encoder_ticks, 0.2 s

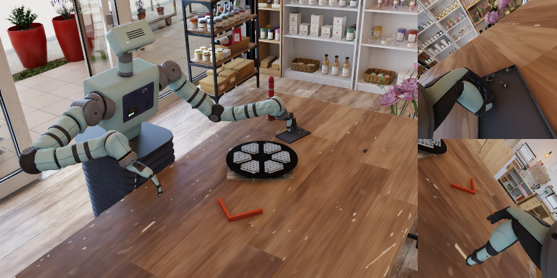R joints 19 81 -3 130 86 -81 62, 454 -320 149, 1 0 -100, 98 17 1, 81, tips 13 -11 103, 18 87 105, 3 89 105. L joints 42 27 25 69 12 -99 106, 579 553 -1, 26 -2 -96, 5 -100 3, 0, tips 15 -34 89, 16 -45 90, 6 -37 55. Torso joints 183. Base. Camera 1399 -1148 1007, -55 69 -48, 80 59 -7
2264,2973,2015,3527,3027,1126,2752,81,13,-11,103,18,87,105,3,89,105,2521,2350,2336,2828,2180,926,3255,0,15,-34,89,16,-45,90,6,-37,55,183,0,0,2048

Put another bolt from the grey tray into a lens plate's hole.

2266,2973,2013,3527,3027,1126,2753,81,13,-11,103,18,89,104,3,89,105,2521,2350,2335,2825,2180,929,3256,0,15,-36,89,16,-44,90,6,-37,55,183,0,0,2048
